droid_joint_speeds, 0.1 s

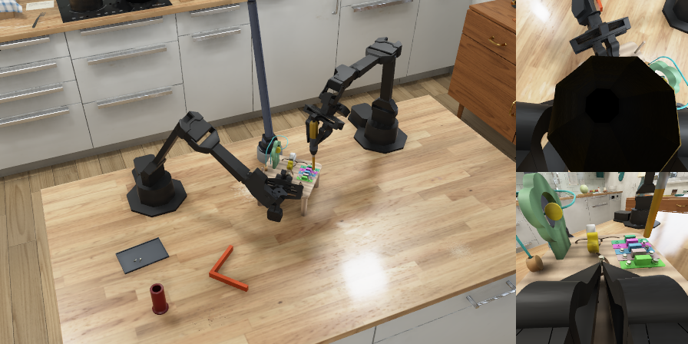R joints 40 33 91 70 86 55, 268 -44 111, -71 63 -31, 67 74 -1, 2. L joints 61 6 83 6 65 -10, 275 41 245, 13 -43 -89, -94 -33 2, 28. Camera 1589 -671 1310, -73 28 -63, 37 93 -1

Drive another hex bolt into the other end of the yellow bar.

[-0.04, 0.13, -0.01, 0.26, 0.22, -0.18, 1.00, 0.00, 0.00, 0.00, 0.00, 0.00, 0.00, 0.66]
